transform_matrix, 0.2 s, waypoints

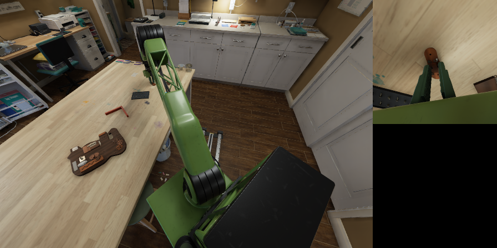R 1030 -302 7, 0 0 -100, 5 -100 0, 18. Base. Camera -2 145 710, 48 -41 -78, -65 -76 0
matrix: 0.999 0.052 0.002 1.030 0.052 -0.999 -0.001 -0.302 0.002 0.001 -1.000 0.007; gripper: 0.018
base: 0.000 0.000 0.000

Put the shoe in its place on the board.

matrix: 0.999 0.052 0.003 1.029 0.052 -0.999 -0.002 -0.301 0.003 0.002 -1.000 0.007
